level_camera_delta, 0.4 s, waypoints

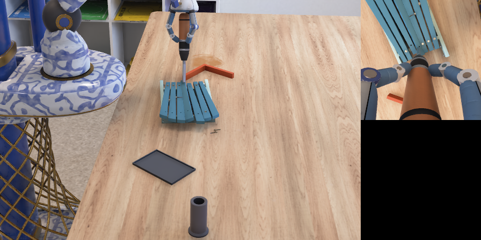R 10 726 1877, -3 94 -33, -63 24 74, 29, tips 0 -24 145, 17 11 144, -18 13 145. Base. Camera 903, 0 48 88, 100 0 0

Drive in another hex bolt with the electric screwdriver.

R500496490508500500485t498521490i482491490m524481484 B500500500
